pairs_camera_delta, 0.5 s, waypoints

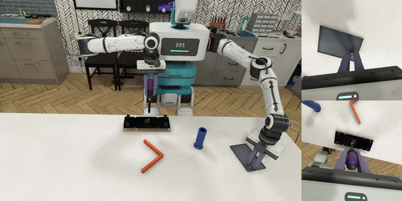R -4 -40 905, -4 82 57, -99 4 -12, 31. L 470 294 826, -3 81 59, 60 48 -63, 13. Base. Camera 718, 4 -81 -58

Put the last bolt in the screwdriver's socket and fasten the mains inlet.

R: position x=+0 y=-1 z=-1 rotation rx=+0.0 ry=-0.1 rz=-0.1 grip=-10 | L: position x=+0 y=+2 z=+1 rotation rx=-0.1 ry=+0.4 rz=+0.3 grip=-13 | base forward=+0 left=+0 turn_left=+0.0
